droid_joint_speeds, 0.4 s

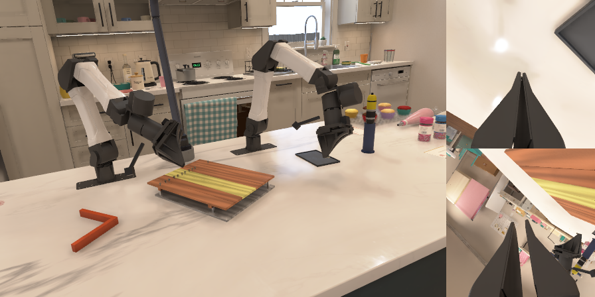R joints 29 -19 146 -12 78 -55, 391 -114 127, 67 61 -41, -67 27 -69, 11. L joints -22 12 108 42 73 4, 403 380 56, 38 -15 -91, -33 90 -29, 2. Camera 1168 -317 412, -88 38 -30, 41 91 -7

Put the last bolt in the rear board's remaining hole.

[-0.31, -0.07, 0.23, -0.51, 0.21, -0.27, 0.85, 0.33, 0.23, -0.26, -0.17, -0.34, -0.59, 0.99]
